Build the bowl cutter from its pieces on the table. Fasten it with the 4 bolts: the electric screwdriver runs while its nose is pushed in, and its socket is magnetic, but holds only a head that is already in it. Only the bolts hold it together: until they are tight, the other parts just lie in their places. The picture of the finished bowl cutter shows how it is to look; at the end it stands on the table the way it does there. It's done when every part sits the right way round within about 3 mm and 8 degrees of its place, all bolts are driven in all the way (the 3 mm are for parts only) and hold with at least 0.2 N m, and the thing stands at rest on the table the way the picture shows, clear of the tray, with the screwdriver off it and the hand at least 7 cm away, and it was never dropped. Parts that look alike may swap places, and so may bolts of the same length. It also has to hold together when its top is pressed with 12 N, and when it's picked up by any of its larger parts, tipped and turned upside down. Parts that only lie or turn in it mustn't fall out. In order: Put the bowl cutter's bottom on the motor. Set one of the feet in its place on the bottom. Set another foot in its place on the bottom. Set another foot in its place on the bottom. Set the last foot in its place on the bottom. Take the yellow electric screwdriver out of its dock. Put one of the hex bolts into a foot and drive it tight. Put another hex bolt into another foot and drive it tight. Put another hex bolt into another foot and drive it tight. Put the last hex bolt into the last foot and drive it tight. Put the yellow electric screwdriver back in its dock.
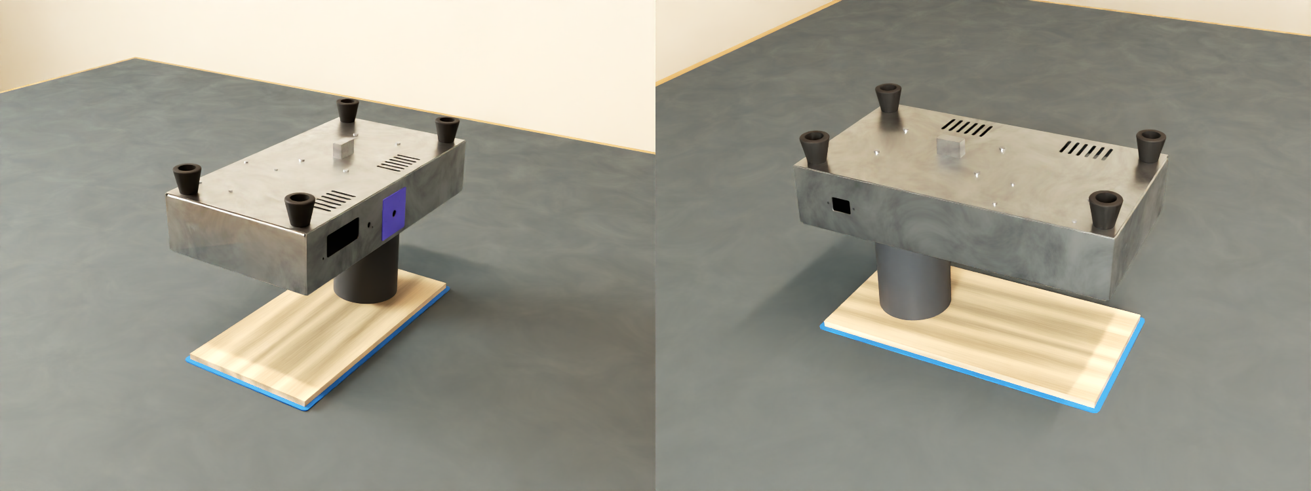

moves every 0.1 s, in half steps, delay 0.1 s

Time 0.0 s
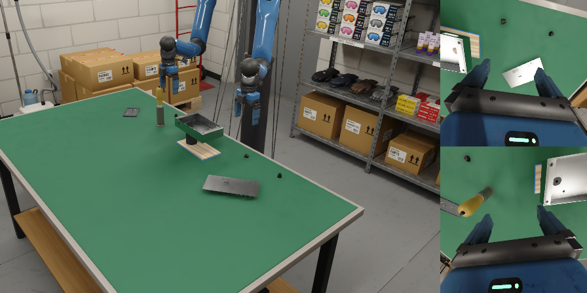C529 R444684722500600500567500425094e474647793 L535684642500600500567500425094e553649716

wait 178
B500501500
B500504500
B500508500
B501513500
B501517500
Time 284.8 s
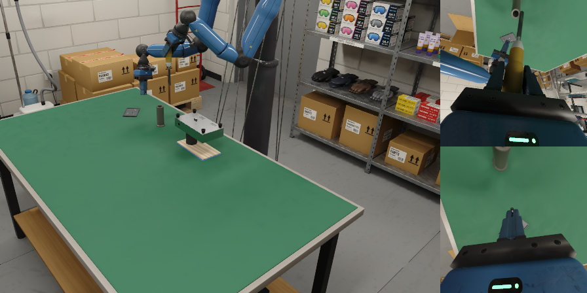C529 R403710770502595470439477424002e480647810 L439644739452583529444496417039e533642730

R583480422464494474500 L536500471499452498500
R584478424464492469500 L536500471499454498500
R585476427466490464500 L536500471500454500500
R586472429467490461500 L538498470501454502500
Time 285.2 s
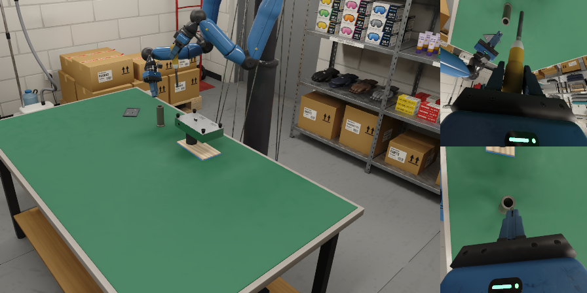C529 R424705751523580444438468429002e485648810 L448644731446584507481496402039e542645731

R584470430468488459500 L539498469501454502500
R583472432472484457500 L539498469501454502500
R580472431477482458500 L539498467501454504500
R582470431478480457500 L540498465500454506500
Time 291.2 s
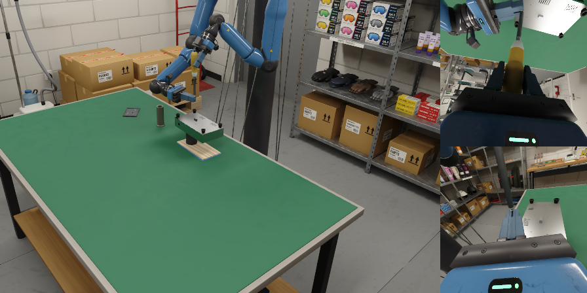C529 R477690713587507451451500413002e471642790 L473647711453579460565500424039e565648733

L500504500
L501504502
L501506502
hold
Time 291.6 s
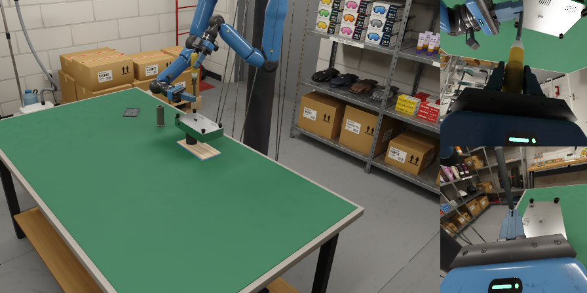C529 R477691713587507451451500413002e471642790 L473648711453579460565500424039e566648733

R500498500500500500500 L500496500
hold
hold
hold
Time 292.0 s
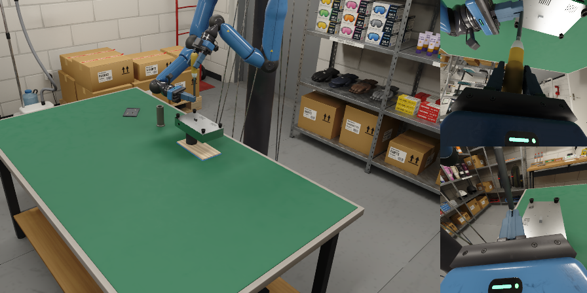C529 R477691713587507451451500413002e471642790 L473648711453579460565500424039e566648733

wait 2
L501494502
L501486502
R500498500 L500480500
L500480500
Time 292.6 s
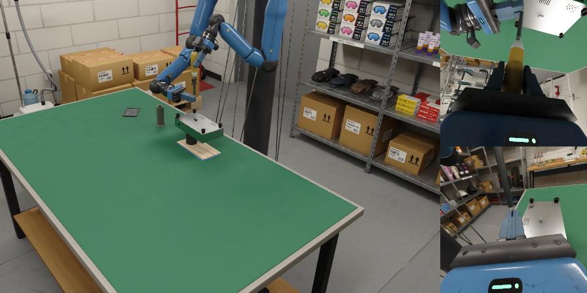C529 R477691713587507451451500413002e471642790 L473646711453579460565500424039e565648733

L500484500
R501500502 L500490500
hold
hold
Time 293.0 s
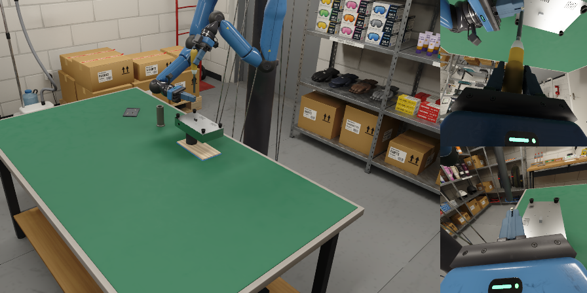C529 R477691713587507451451500413002e471642790 L473644711453579460565500424039e563648733

hold
hold
hold
hold
hold
L501496502
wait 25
L502502499
L502506499
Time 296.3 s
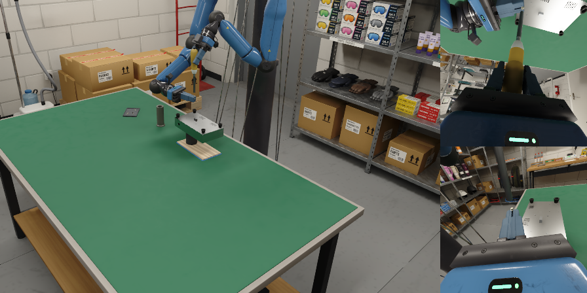C529 R477691713587507451451500413002e471642790 L473644711453579460565500424039e562648733

L501506502
L501504502
L503504501
L502506499
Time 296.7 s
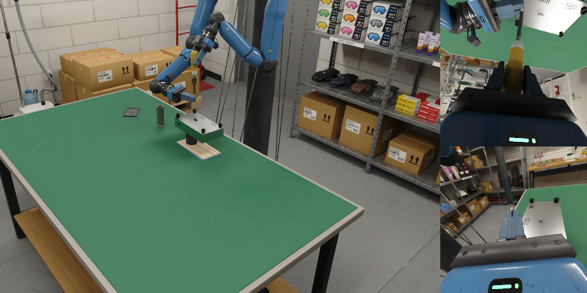C529 R477691713587507451451500413002e471642790 L473645711453579460565500424039e564648733

L500506500
L503506501
L503506501
L503506501
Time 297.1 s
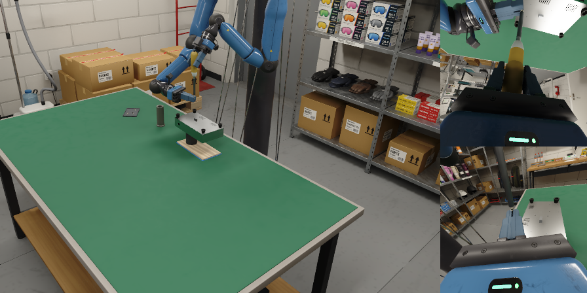C529 R477691713587507451451500413002e471642790 L473647711453579460565500424039e565648733

L501504502
L500504500
L500504500
R500498500500500500500 L501498502
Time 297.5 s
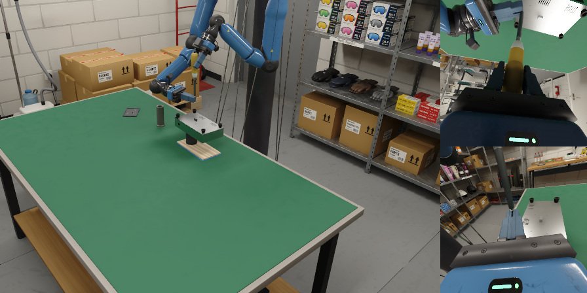C529 R477691713587508451451500413002e471642790 L473648711453579460565500424039e566648733

hold
hold
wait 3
L500496500
L500490500
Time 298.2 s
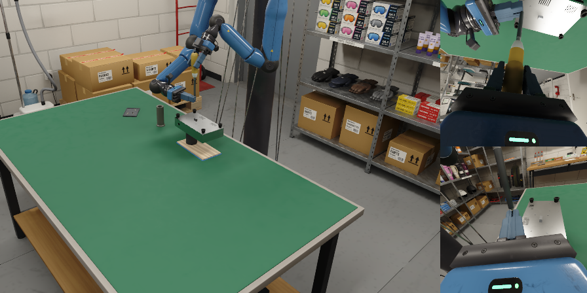C529 R477691713587508451451500413002e472642790 L473648711453579460565500424039e566648733

L500482500
R501500502 L500480500
L501482502
L503486501
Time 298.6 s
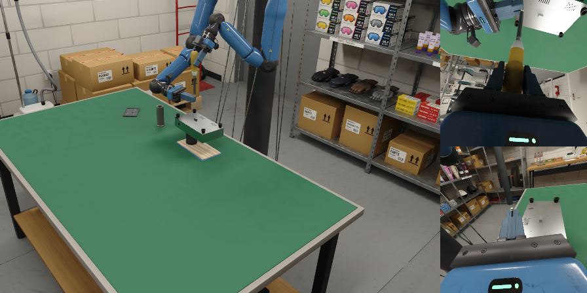C529 R477691713587508451451500413002e472642790 L473646711453579460565500424039e564648733

R502500499
R502500499499500498500
hold
L500498500
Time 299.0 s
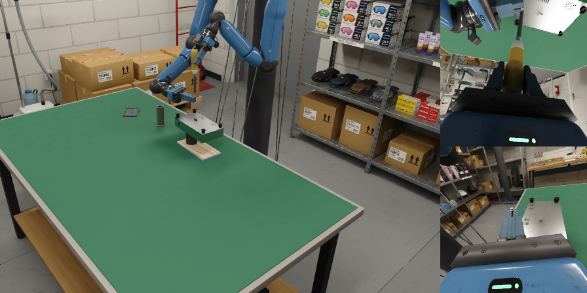C529 R477691713587507451451500413002e471642790 L473644711453579460565500424039e563648733

hold
hold
hold
hold
R500500500
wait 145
L500504500
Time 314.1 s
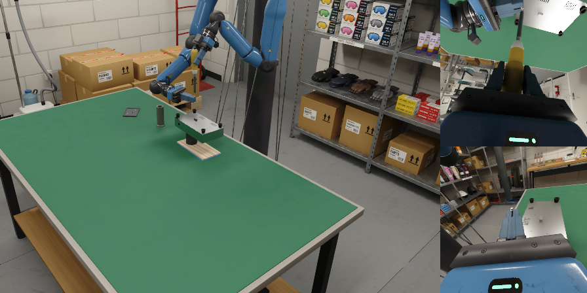C529 R477691713587507451451500413002e471642790 L473644711453579460565500424039e563648733

L498510501
L498512501
L498510501
L501506502
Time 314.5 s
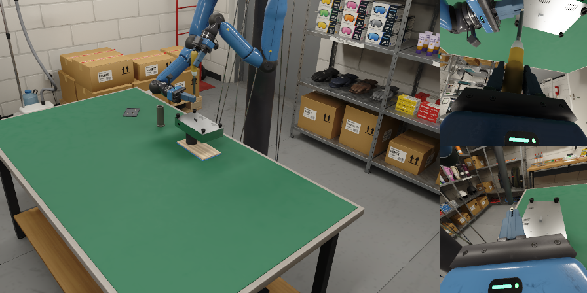C529 R477691713587507451451500413002e471642790 L473646711453579460565500424039e564648733

hold
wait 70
L500500500
L500502500
L503504501
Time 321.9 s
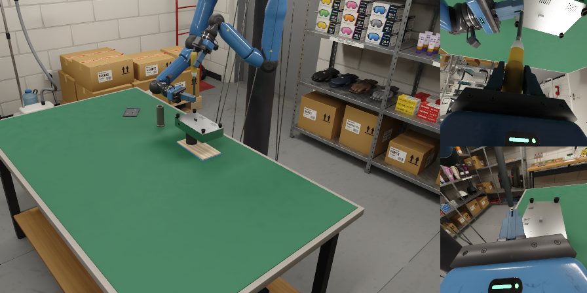C529 R477691713587507451451500413002e471642790 L473647711453579460565500424039e565648733

L503506501
L503506501
L503504501
L501506502
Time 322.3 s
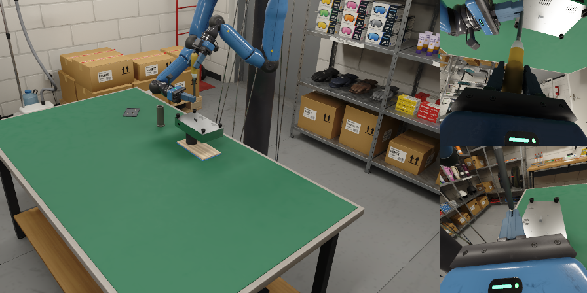C529 R477691713587507451451500413002e471642790 L473649711453579460565501424039e566648733

L500506500
R500498500500500500500 L500496500
hold
hold
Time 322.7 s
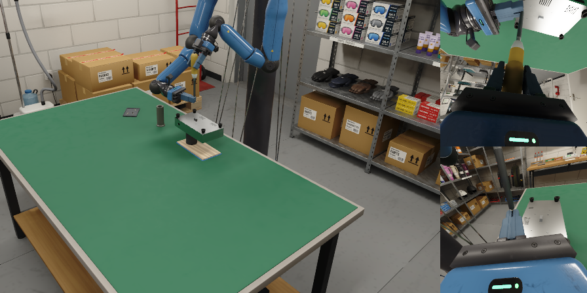C529 R477691713587508451451500413002e471642790 L473649711453579460565500424039e567648733

hold
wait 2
L503504501
L501516502
L501520502
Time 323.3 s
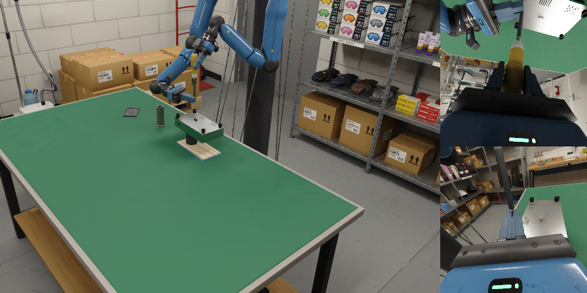C529 R477692713587508451451500413002e471642790 L473649711453579460565501424039e567648733

L500514500
hold
L503504501
L503500501
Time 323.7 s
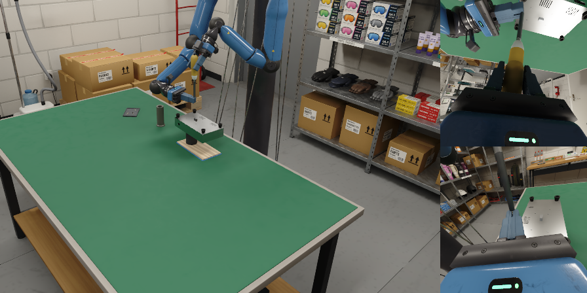C529 R477692713587508451451500413001e471642790 L473651711453579460565501424039e568648733

L502494499
L500492500
L500496500
hold
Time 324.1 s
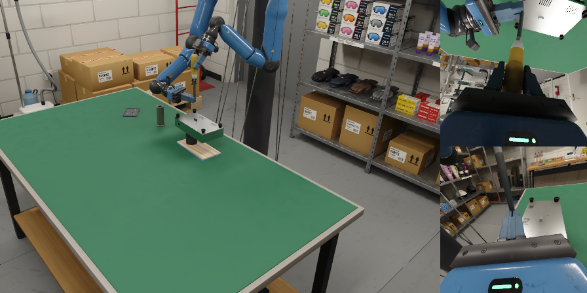C529 R477691713587508451451500413002e471642790 L473650711453579460565501424039e567648733

L503498501500500500500
hold
hold
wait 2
L500498500
